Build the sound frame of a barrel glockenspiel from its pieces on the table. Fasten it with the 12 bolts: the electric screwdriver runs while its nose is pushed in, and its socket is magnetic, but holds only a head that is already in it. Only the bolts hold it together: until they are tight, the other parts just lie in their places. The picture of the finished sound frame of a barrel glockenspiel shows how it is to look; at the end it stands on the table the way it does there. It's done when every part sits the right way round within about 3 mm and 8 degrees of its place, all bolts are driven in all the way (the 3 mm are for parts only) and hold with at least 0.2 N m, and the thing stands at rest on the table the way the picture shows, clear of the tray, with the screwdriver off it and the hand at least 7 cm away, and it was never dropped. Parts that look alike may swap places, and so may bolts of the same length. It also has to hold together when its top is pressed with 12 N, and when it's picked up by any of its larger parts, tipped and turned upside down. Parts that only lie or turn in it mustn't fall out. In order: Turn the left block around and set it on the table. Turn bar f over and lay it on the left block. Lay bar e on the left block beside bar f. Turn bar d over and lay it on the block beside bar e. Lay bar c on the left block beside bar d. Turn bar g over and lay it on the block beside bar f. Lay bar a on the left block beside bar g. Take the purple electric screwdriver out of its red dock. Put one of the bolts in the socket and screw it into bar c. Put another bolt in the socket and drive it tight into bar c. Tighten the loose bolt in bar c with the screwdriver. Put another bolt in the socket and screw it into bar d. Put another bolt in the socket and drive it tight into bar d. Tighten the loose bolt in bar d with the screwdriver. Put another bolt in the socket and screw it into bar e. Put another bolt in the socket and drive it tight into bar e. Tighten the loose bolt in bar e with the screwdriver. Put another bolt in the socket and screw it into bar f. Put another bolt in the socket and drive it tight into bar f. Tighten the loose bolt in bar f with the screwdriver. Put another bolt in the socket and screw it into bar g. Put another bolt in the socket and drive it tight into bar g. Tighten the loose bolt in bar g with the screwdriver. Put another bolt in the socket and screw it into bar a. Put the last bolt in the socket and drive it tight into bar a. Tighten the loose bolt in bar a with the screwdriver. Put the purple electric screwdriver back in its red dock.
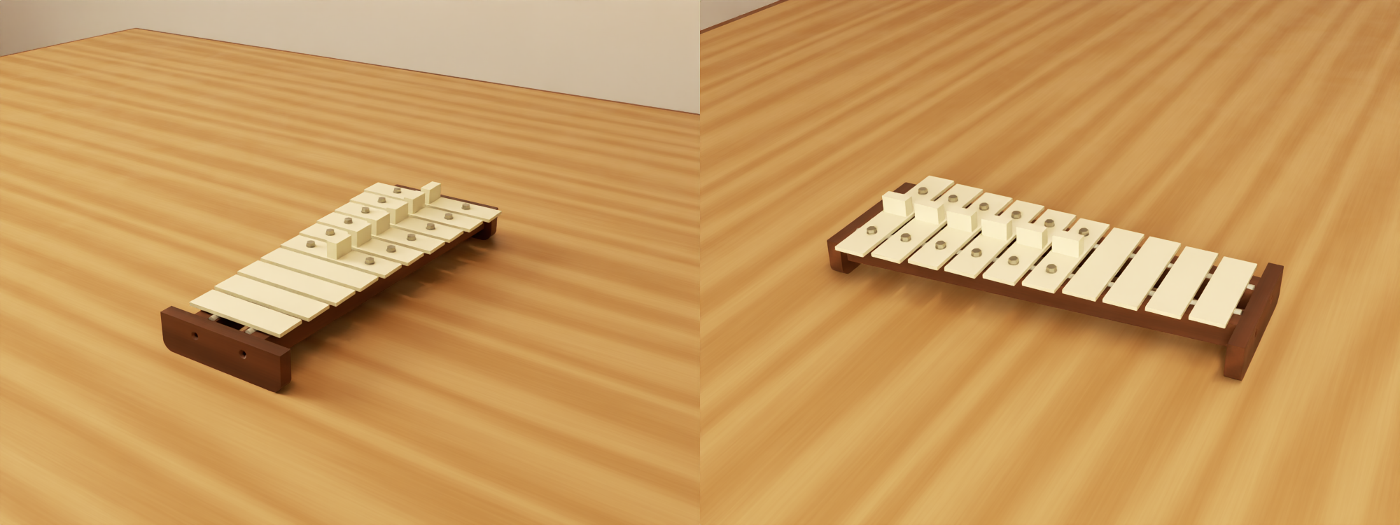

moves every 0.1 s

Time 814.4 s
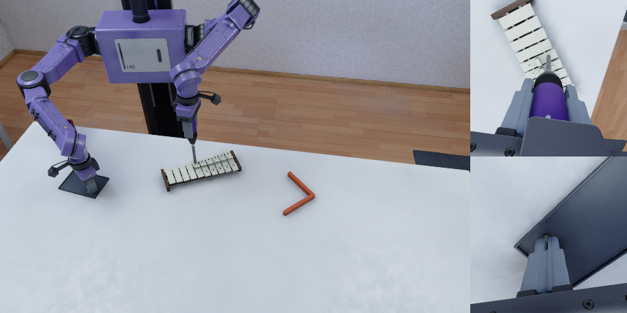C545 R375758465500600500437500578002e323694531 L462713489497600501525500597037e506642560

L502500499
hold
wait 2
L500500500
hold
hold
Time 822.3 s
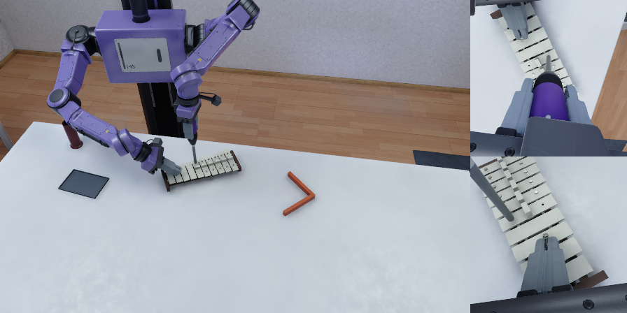C545 R449749477574567501502499400002e344713530 L463714489497600500525500597037e506642559

hold
hold
L500504499
hold
hold
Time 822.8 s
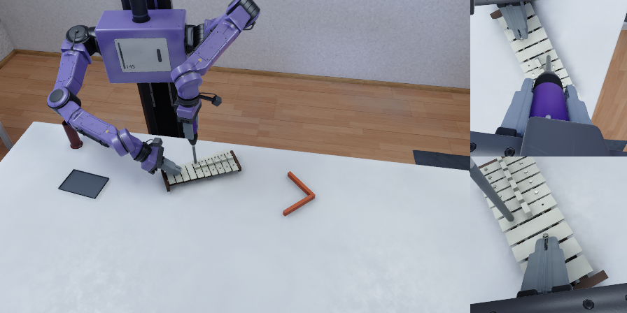C545 R449749477574567501502499400002e344713530 L463714489497600500525500597037e506642559

hold
hold
hold
hold
hold
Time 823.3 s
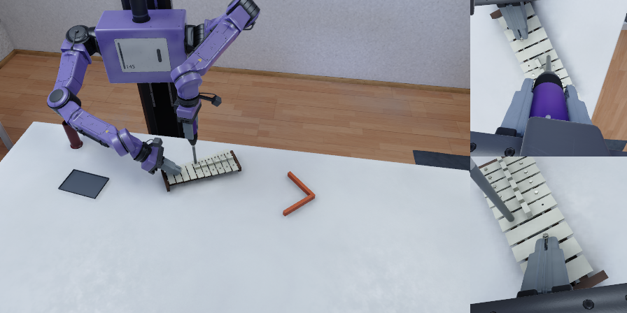C545 R449749477574567501502499400002e344713530 L463714489497600500525500597037e506642559

hold
hold
hold
L501502499
L500501500
